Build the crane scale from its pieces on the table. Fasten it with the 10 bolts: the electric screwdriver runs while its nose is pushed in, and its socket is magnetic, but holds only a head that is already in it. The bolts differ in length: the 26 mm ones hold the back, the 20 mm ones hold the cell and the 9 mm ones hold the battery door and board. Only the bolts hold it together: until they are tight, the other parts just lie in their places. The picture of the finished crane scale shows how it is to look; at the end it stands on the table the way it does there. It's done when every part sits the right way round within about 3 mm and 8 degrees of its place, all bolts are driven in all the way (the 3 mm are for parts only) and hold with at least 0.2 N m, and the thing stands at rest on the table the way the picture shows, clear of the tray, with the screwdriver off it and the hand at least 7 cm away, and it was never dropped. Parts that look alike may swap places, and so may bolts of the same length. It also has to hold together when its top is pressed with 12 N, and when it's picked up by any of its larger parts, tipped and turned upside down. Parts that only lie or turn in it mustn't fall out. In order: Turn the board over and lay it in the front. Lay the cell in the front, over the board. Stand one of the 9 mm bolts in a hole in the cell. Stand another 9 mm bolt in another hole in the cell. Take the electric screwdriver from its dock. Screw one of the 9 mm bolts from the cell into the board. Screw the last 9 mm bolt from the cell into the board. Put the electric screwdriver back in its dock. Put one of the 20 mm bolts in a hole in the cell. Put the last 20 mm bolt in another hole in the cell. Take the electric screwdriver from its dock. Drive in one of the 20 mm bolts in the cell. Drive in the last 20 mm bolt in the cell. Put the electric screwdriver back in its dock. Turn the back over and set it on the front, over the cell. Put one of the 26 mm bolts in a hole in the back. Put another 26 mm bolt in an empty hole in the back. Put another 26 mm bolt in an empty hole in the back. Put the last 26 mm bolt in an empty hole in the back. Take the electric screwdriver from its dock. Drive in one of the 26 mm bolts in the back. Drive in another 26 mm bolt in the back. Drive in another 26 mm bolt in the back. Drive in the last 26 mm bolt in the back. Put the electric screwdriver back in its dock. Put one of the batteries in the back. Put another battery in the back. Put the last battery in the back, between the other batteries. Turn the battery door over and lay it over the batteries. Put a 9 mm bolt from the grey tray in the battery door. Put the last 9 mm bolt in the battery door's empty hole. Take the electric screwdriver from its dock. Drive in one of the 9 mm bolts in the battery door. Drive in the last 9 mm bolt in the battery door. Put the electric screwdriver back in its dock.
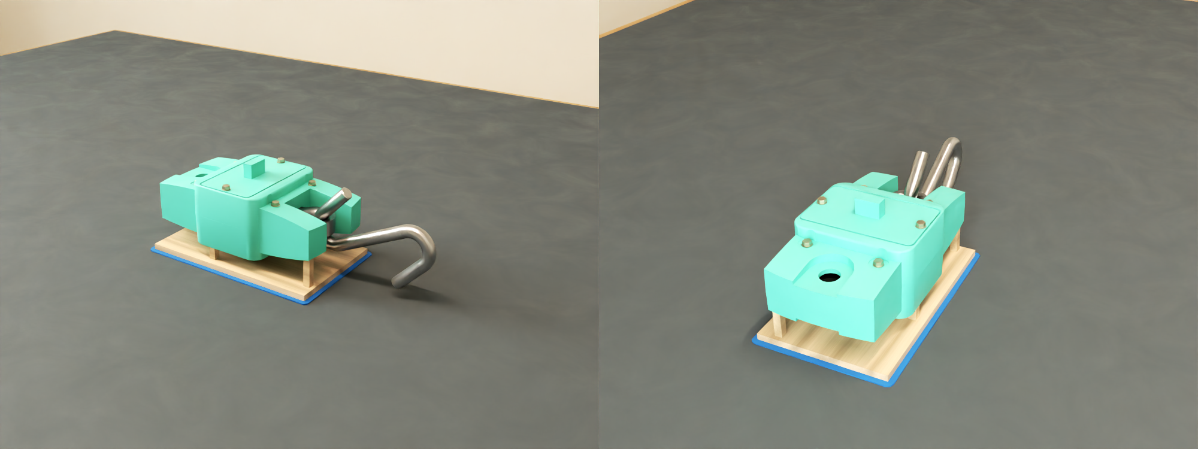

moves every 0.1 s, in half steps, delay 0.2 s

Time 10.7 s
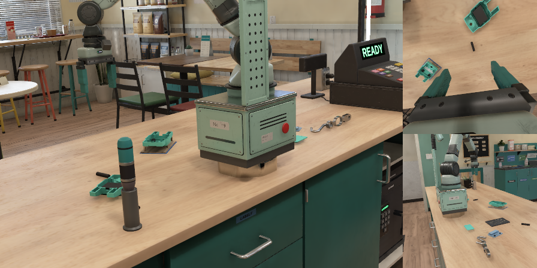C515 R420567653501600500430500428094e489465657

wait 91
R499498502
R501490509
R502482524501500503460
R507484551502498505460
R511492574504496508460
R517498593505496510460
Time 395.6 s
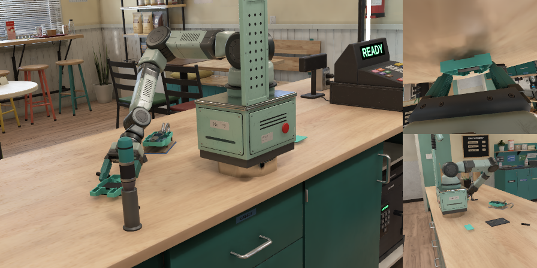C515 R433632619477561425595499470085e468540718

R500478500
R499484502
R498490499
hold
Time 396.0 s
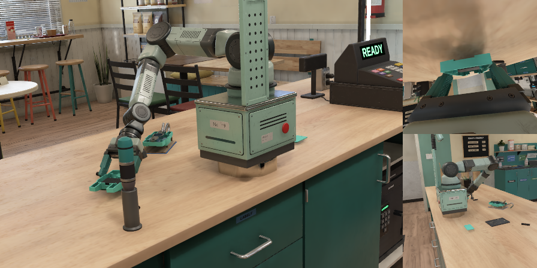C515 R432628619477562425595499470085e468536719

hold
hold
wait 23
R501494503502500501500
R502484507504500499500
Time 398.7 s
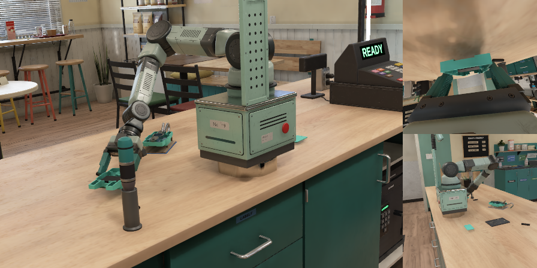C515 R432627619477561425595499470085e468536719

R503474516511500498500
R504468531521500495500
R505466544528500493500
R507470551532498493500
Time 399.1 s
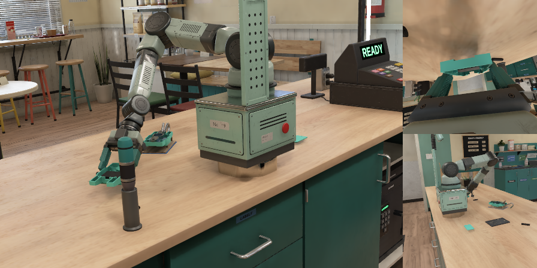C515 R433624620477565427595500470085e468528716

R509476552535498491500
R508478554538500490500
R508480554538500490500
R507478556538498490500
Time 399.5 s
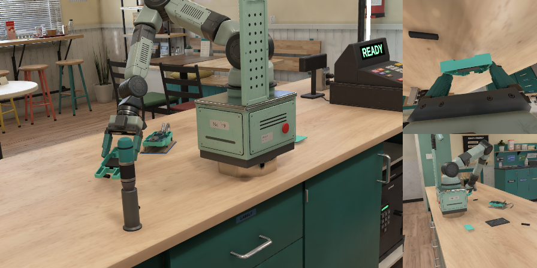C515 R434617632482583447596502471085e469504706

R509480557535498491500
R509480557535500491500
R509480557538498490500
R510480559538498490500
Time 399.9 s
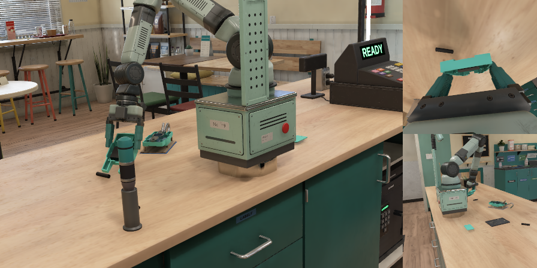C515 R436612644488595471596504472085e472488692

R511482557536498490500
R510482555536500490500
R510482555538500490500
R512482555537498492500
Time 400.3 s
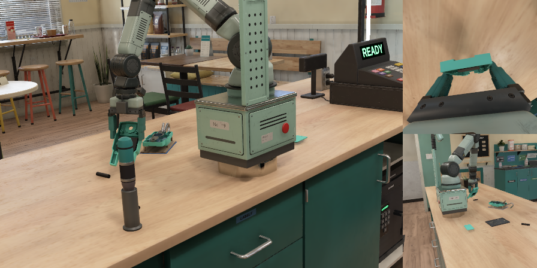C515 R438608657495600498597504475085e475479681

R511480557535498491500e501492468
R511480557536498490500
R512482555536500490500
R512482553538500490500
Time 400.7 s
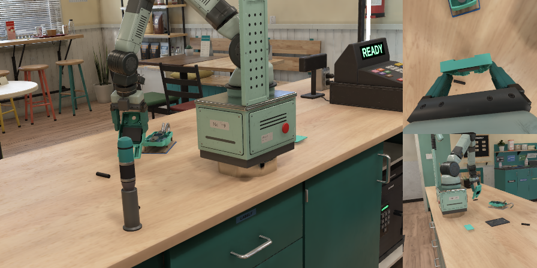C515 R441604669502597524597504476085e476476672

R512482555538498488500
R512482553536498490500
R512484553536500490500
R512486555538500490500
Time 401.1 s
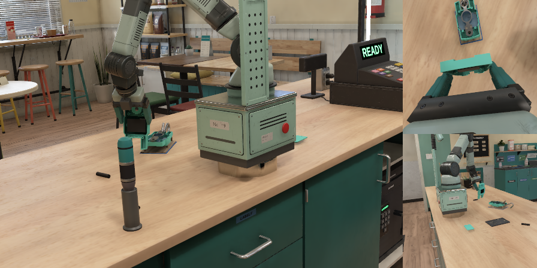C515 R443600681509587549598503478085e475477666

R511490553536498490500
R511496553536498488500
R507516541529500491500
R504546525518500496500
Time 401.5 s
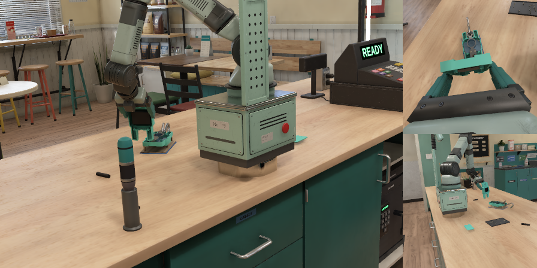C515 R446597692514570570598501479085e470481661

R503562510
R501562503503500499500
R498548499
R500536500
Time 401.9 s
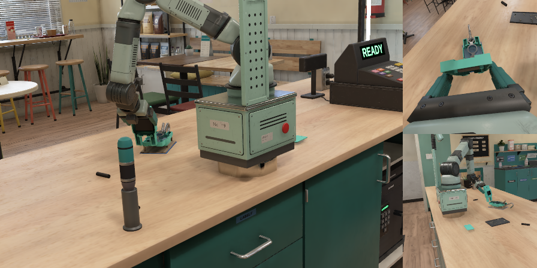C515 R447607697516560578598500479085e462492657

R498526495496500501500
R497518486489500502500
R494512475482500504500
R493512466473500505500
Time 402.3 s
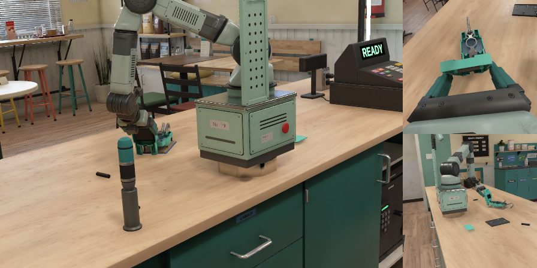C515 R446614697517561578598500479085e458499656

R492514459468500507500
R490516456463500508500
R490518458463498508500
R491520461463500508500
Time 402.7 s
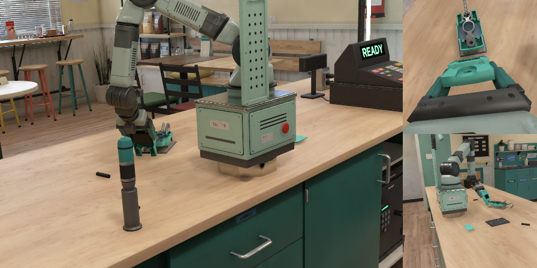C515 R445617690514574565598500479086e460495661

R492524463463500508500
R495526468463500508500
R495528468461500507500
R494528470463500508500
